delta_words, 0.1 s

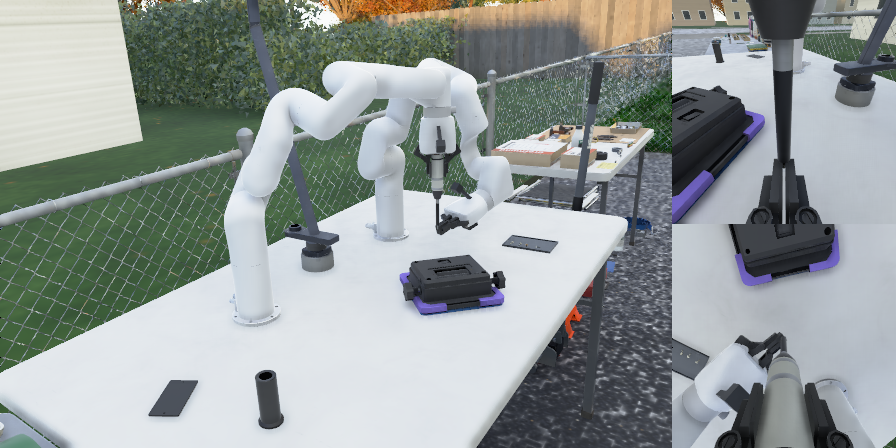R 267 388 1582, -1 100 0, -100 -1 7, 34. L 288 575 1596, -81 27 -52, -54 0 84, 2. Camera 677, -2 32 95, 100 7 0

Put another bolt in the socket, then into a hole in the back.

R up 2 cw 9 close 34 L right 0 tipaway 0 close 2
